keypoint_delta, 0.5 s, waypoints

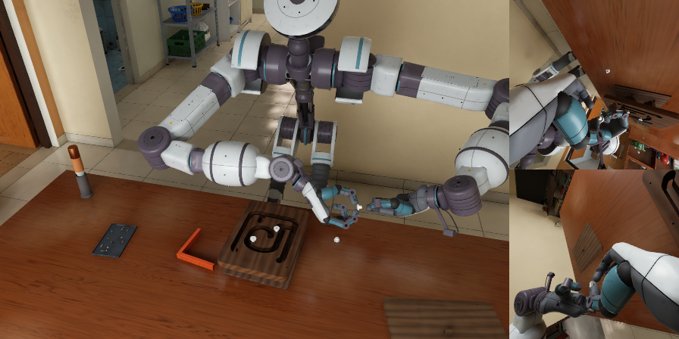R 291 774 931, 100 2 -7, -6 71 -70, 3, tips 25 40 133, 27 71 135, 9 55 81. L 316 764 933, -100 0 7, -5 -71 -71, 14, tips 24 -34 133, 26 -82 135, 9 -54 92. Base. Camera 971, -1 56 83, 100 2 0

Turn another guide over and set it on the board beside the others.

R489491502498532492495527501t500504499i501496498m500500500 L527478506501533473503530486t500501500i500499500m500500500 B500500500
